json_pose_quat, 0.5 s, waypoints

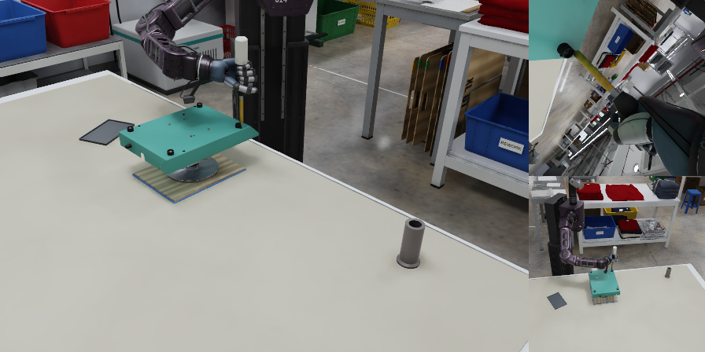R 534 -211 254, 84 54 -9, -54 83 -11, 0, tips 29 54 86, 17 32 57, 5 31 57, -8 27 53, -18 26 51. Base. Camera 1664 -489 705, -83 22 -51, 25 97 1
{"arm": {"position": [0.534, -0.211, 0.254], "rotation": [0.656, -0.245, 0.697, 0.154], "gripper": 0.000, "thumb": [0.029, 0.054, 0.086], "index": [0.017, 0.032, 0.057], "middle": [0.005, 0.031, 0.057], "ring": [-0.008, 0.027, 0.053], "little": [-0.018, 0.026, 0.051]}, "base": [0.000, 0.000, 0.000]}

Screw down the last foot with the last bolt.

{"arm": {"position": [0.536, -0.214, 0.252], "rotation": [0.661, -0.253, 0.690, 0.150], "thumb": [0.029, 0.056, 0.085], "index": [0.017, 0.038, 0.046], "middle": [0.004, 0.040, 0.050], "ring": [-0.009, 0.038, 0.045], "little": [-0.019, 0.033, 0.041]}}
